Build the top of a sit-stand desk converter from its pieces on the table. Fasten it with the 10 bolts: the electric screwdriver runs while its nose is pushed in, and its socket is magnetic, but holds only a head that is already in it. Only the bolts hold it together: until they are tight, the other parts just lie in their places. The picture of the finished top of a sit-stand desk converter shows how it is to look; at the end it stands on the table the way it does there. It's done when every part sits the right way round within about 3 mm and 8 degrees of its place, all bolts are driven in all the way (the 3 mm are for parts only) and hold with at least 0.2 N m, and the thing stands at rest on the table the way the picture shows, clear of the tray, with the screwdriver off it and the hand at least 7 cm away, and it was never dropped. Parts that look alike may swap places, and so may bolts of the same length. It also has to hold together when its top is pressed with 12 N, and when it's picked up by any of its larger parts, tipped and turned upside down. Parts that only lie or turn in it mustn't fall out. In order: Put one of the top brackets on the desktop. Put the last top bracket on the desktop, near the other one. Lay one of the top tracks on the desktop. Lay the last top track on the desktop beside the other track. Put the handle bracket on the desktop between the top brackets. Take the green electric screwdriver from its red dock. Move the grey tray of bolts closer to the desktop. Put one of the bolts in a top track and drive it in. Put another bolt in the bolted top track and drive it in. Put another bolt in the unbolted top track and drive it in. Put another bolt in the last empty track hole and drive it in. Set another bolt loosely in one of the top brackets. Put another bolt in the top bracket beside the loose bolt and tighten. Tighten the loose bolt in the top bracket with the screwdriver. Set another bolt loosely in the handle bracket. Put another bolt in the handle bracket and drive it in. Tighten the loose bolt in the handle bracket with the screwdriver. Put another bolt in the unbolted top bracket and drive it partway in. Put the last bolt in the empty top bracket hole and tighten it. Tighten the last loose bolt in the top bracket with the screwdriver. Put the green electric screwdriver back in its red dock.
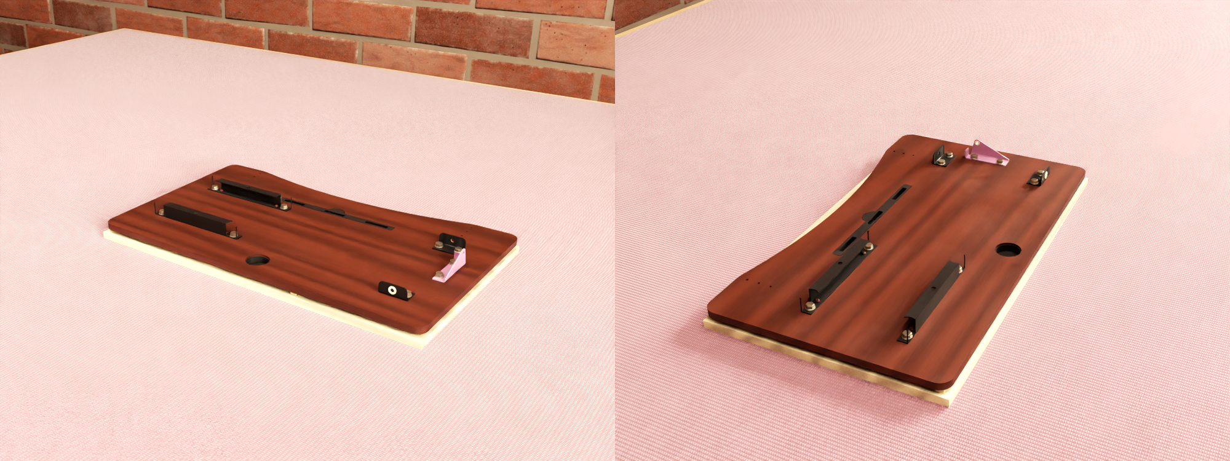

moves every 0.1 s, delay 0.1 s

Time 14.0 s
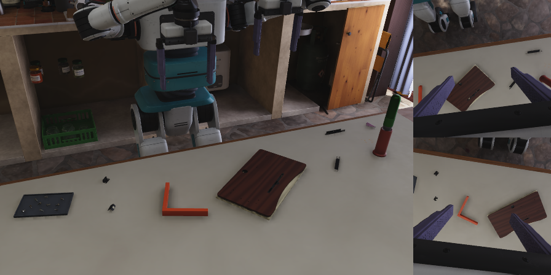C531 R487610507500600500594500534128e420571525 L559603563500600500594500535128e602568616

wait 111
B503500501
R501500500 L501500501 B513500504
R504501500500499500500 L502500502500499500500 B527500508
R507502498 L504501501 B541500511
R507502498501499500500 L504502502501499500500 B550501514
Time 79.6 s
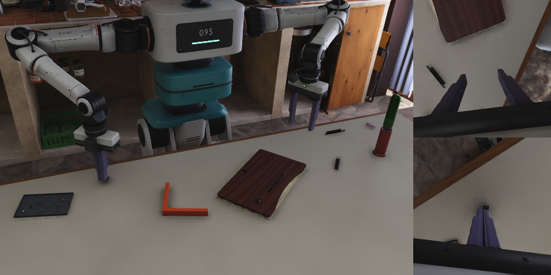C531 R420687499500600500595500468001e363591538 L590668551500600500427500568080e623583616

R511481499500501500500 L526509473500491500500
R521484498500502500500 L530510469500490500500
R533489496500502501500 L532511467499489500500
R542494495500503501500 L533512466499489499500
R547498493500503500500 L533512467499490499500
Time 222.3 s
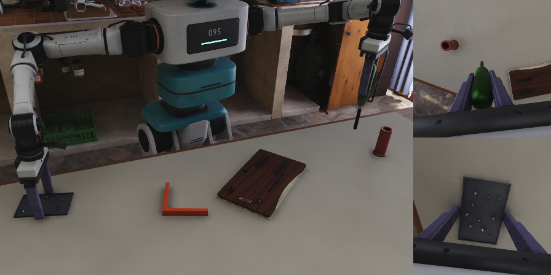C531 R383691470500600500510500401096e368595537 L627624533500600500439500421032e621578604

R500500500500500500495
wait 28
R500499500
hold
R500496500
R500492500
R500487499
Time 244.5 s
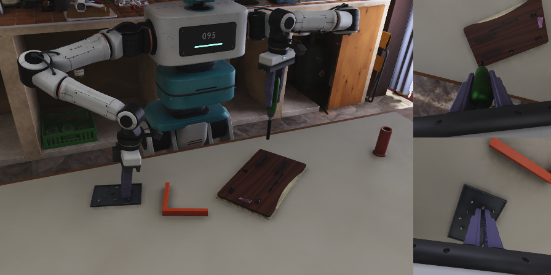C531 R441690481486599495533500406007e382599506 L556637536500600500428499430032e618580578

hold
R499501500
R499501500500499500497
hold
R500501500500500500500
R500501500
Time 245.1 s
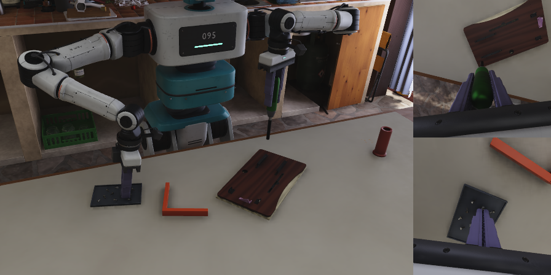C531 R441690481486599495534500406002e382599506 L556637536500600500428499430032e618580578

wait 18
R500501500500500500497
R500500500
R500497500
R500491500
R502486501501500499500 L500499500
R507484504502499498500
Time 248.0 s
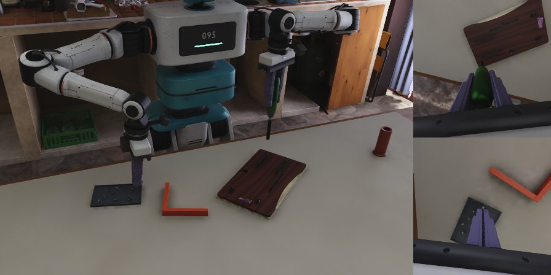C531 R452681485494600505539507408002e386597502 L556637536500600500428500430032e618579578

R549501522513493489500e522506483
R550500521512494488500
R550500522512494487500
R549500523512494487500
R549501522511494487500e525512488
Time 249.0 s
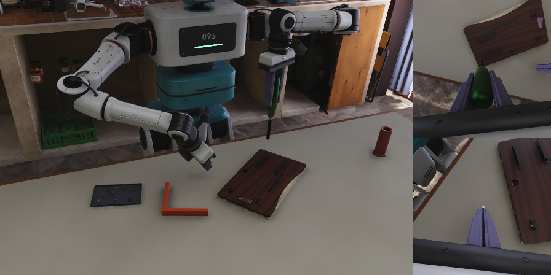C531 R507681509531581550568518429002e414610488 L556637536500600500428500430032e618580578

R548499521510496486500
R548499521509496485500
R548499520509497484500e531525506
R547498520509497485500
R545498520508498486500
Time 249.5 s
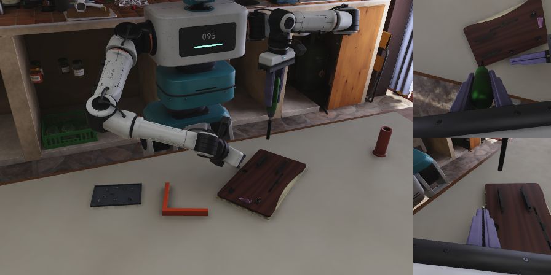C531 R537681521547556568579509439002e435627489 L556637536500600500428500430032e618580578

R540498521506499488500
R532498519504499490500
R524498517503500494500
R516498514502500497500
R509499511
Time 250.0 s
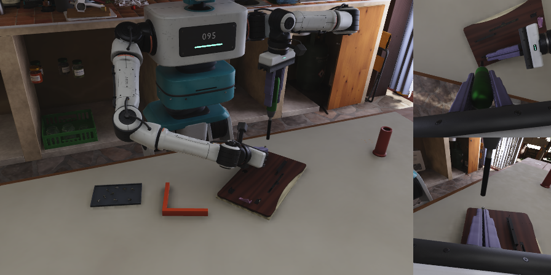C531 R555679531553540574581500442002e448636495 L556637536500600500428500430032e618580578

R505499507
R503500504
hold
hold
hold
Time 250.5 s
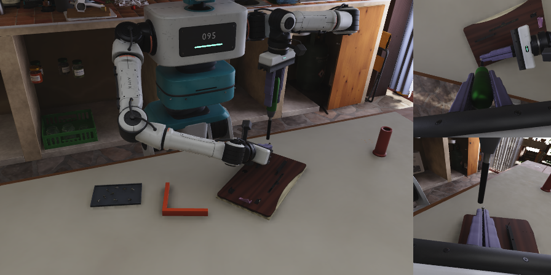C531 R557679534553540574581500442002e449636495 L556637536500600500428499430032e618580578

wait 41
L501500500
L501501499
L502502499
L503503499
L503503499
L503503499
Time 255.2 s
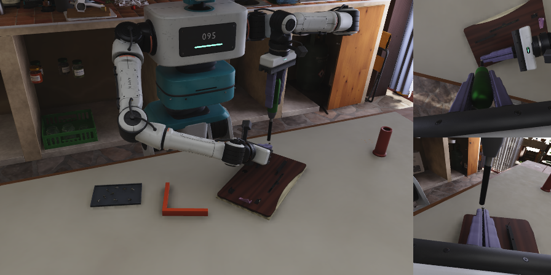C531 R557679534553540574581500442002e449636495 L557639535500600500428500430032e618581578

R500499500 L502503499
L501503500
L500502500
L500501500
hold
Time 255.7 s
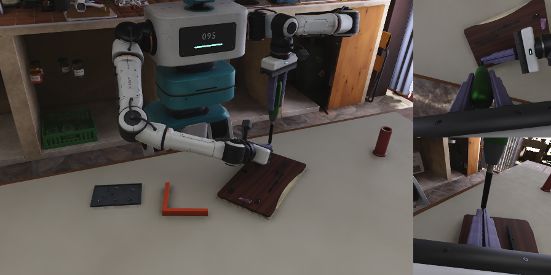C531 R557679534553540574581500442002e449636495 L558641535500600500428499430032e619582579

L500500500
hold
L500500500
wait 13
L500500500500502500500
L500500500500507500500
L500500501500513500500
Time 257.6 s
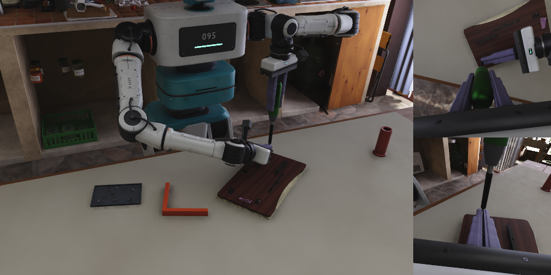C531 R557679534553540574581500442002e449636495 L558641535500600500427500432032e619582579

L500500501500522500500
L500501500500529500500
R500499500 L500501500500533500500e500501499
L500501500500530500500
L500501500500516500500
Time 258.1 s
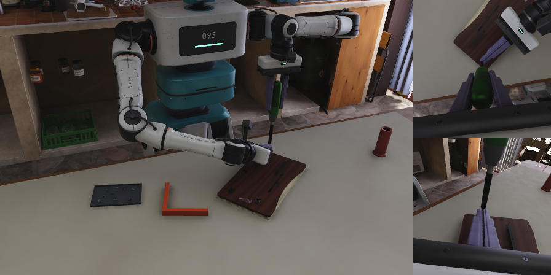C531 R557679534553541574581500442001e449636495 L558641535500600500403500475032e619583578

L500501500500499500500
L500500500500481500500
L499500500500468500500
L500500500500460500500
L500500499500457500500
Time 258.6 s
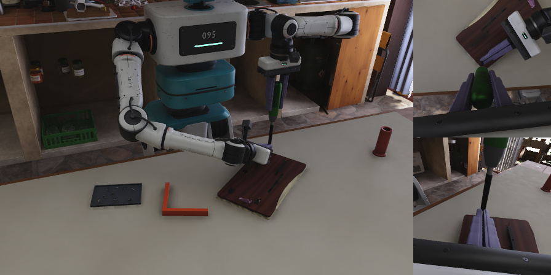C531 R557679534553540574581500442002e449636496 L558642535500600500413500451032e619583578

L499500499500456500500e499493501
L499500500500458499500
L499499500500461499500
L500499500500469500500
L500500500500485500500
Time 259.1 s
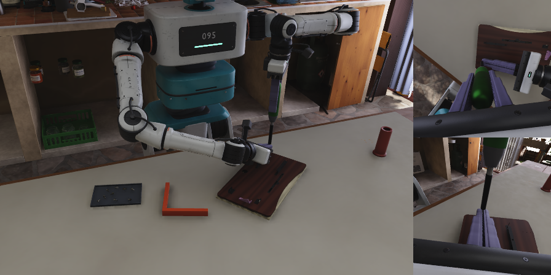C531 R557679534553540574581500442001e449636495 L557642535500600500473500404032e618580578

L500500500500502500500
L500500501500520500500
L501500501500531500500
L501499500500533500500
L500499500500528500500
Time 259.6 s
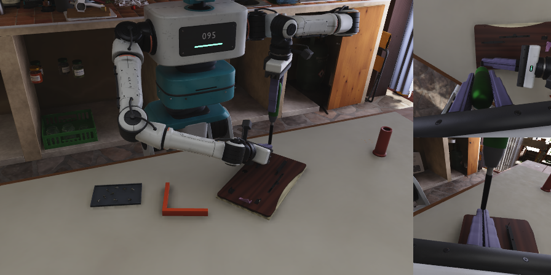C531 R557679534553540574581500442001e449636495 L558642535500600500450500414032e619581579

L500500500500520500500
L500500500500512500500
L500499500500505500500e500497500
hold
hold
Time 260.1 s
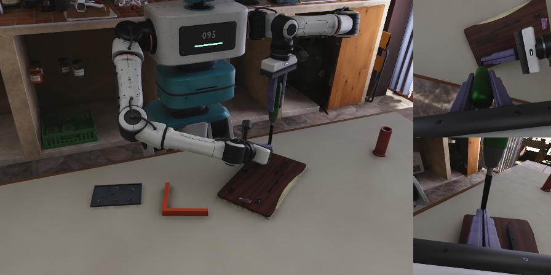C531 R557679534553540574581500442002e449635496 L558642535500600500428500430032e619582578

hold
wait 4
L499498499
hold
L498499498
hold
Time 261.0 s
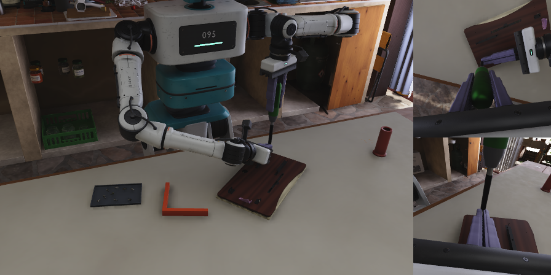C531 R557679534553540574581500442002e449635496 L557642535500600500429500430032e618582577

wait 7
R500500501500500500514
R500500501500500500508
hold
hold
hold
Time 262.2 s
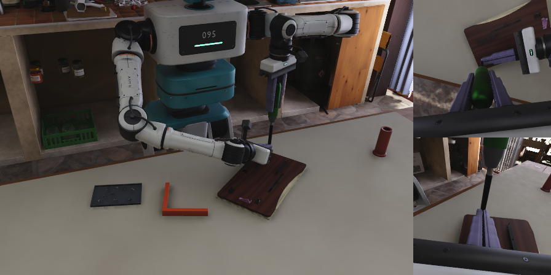C531 R557679534553540574581500442009e449636496 L557642534500600500429500430032e618582577

hold
hold
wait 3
R500501499
R499501498
R497501496
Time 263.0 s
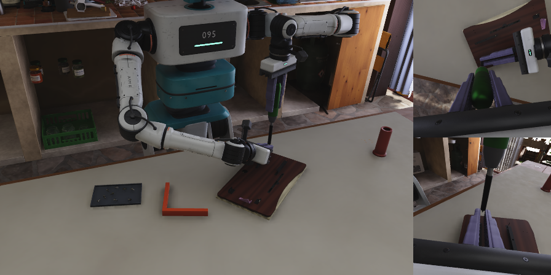C531 R557679534553540574581500442009e449636496 L557642534500600500429500430032e618582578

R494502492499500500500
R492502489497500502500
R491502486495500504500
R490502485493500505496
R491503487491500506500 L499500500
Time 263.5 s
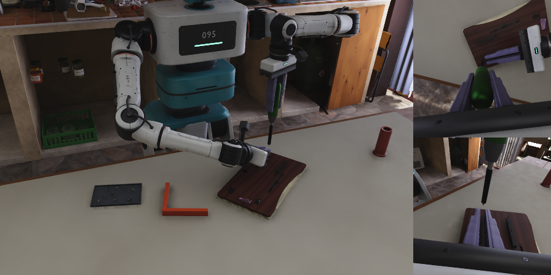C531 R554680529552545573581500442009e447633494 L557642534500600500429500430032e618582578

R494503490492500506500 L499502500
R496503494494500504497 L499505500
R498504497 L499508500
R499504499499500501500 L498509500
R500503501 L498508500
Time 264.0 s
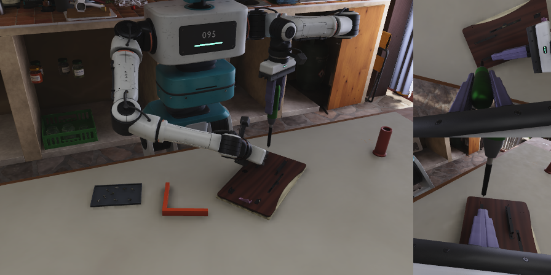C531 R551682524548557566581500441000e446628490 L557645534500600500429500430032e618584577

R500502501 L499507500
R500502500 L500506500
L500505500
L500503500
L500501500
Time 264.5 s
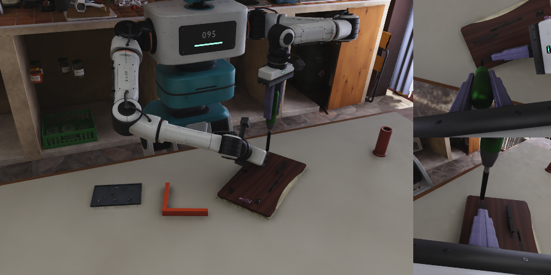C531 R551682524548558566581500441000e446628491 L556649534500600500429500430032e618585577

L500500500
hold
hold
hold
hold
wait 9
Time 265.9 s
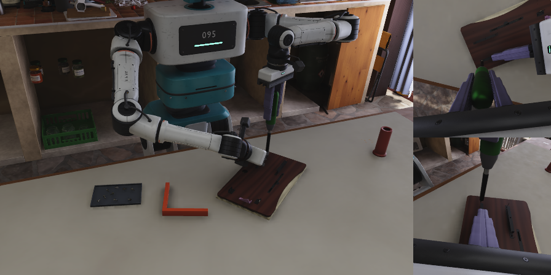C531 R551682524548557566581500441000e446628491 L556649534500600500429500430032e618585577

hold
hold
hold
hold
hold
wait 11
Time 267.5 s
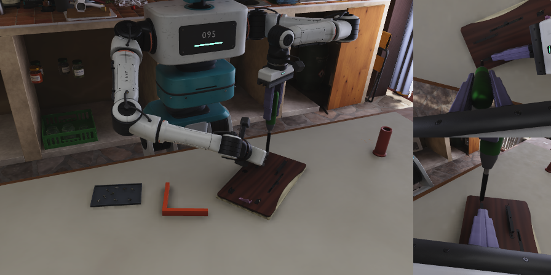C531 R551682524548557566581500441000e446628491 L556649534500600500429500430032e618585577

L500500500
hold
L500501500
L501501499
L501501499
L500502500
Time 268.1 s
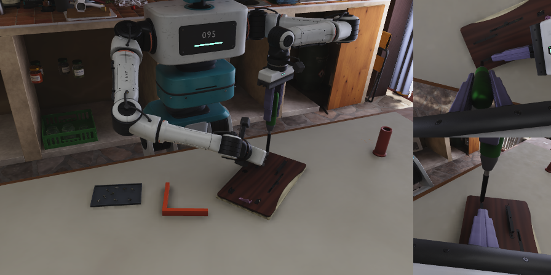C531 R551682524548557566581500441000e446628491 L556650534500600500429500430032e618586577

L500502500
L500502500
hold
L501501500
L500501500
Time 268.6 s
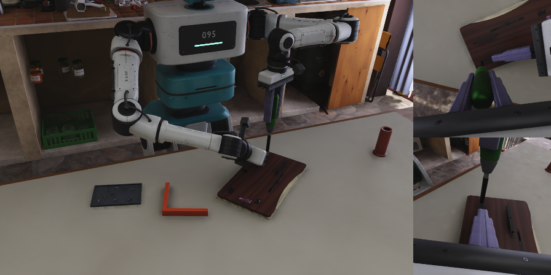C531 R551682524548557566581500441000e446628491 L556651534500600500429500430032e619587577

L500501500
L500501500
L500501500
hold
L500500500
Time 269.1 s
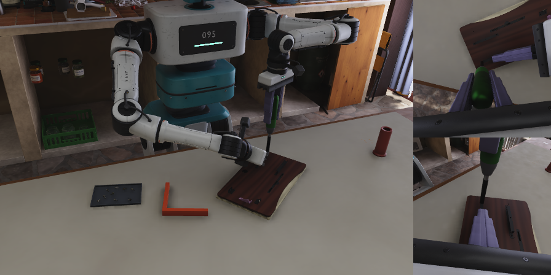C531 R551682524548557566581500441000e446628491 L556652534500600500429500430032e619587577

L500500500
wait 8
L500500500
hold
L500501500
L500501500
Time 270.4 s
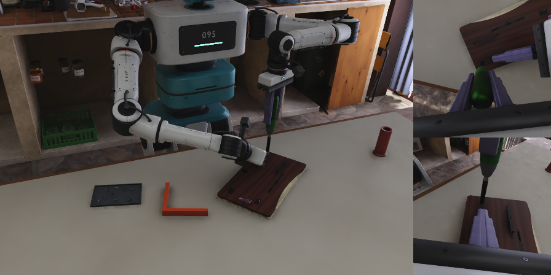C531 R551682524548557566581500441000e446628491 L556653534500600500429500430032e619588577

L500502500
L500504500
L500505500
L500506500
L500506500
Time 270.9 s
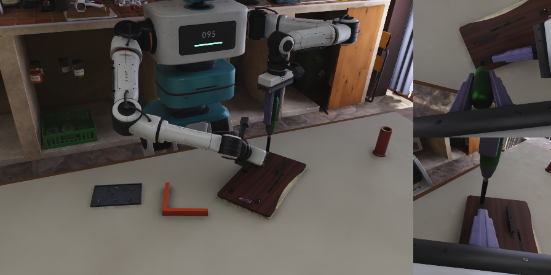C531 R551682524548558566581500441000e446628491 L556654534500600500429500430032e619588577

L500505500
L500505500
hold
L500506500
hold
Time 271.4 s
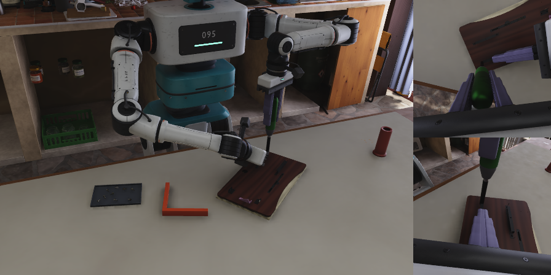C531 R551682524548558566581500441000e446628491 L556654534500600500429500430032e618588576

hold
hold
hold
hold
hold
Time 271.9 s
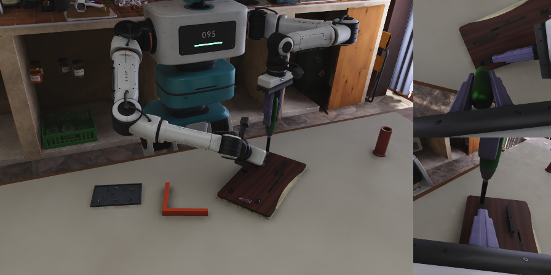C531 R551682524548558566581500441000e446628491 L556654534500600500429500430032e618588576

hold
hold
hold
hold
hold
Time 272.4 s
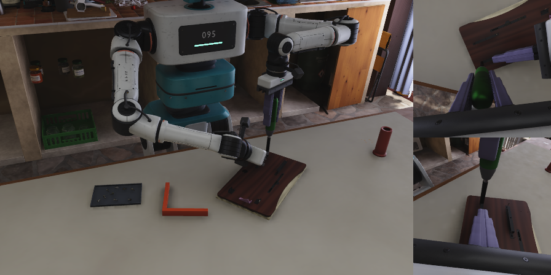C531 R551682524548558566581500441000e446628491 L556655534500600500429500430032e618588576

hold
hold
hold
hold
hold
